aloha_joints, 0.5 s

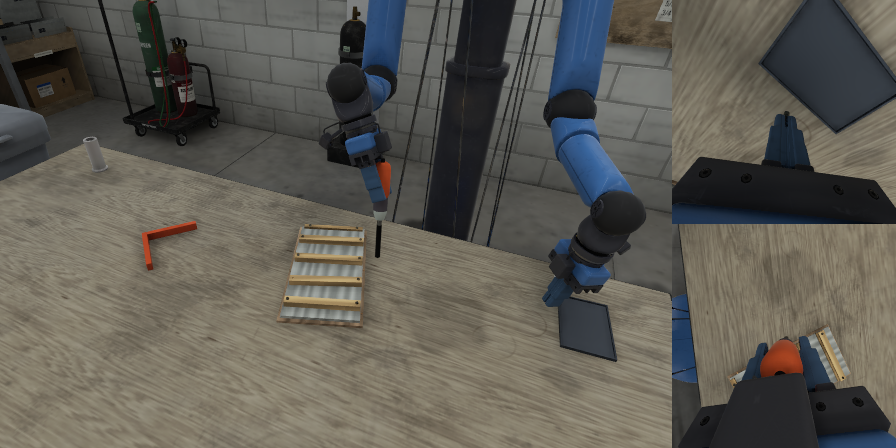R joints -9 9 105 25 -97 -82, 518 -56 210, 18 44 -88, 97 7 23, 39. L joints 18 14 72 10 -91 -72, 495 312 48, -2 -18 -98, 81 58 -12, 2. Torso joints 762. Base. Camera 1239 183 665, -74 -35 -58, -43 90 1
[0.317, 0.252, 1.262, 0.168, -1.584, -1.265, 0.02, -0.149, 0.158, 1.825, 0.430, -1.690, -1.429, 0.41, 0.762, 0.000, 0.000, 0.000]

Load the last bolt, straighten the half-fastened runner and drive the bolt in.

[0.313, 0.259, 1.231, 0.379, -1.634, -0.561, 0.00, -0.242, 0.122, 1.917, 0.394, -1.629, -0.603, 0.01, 0.762, 0.000, 0.000, 0.000]
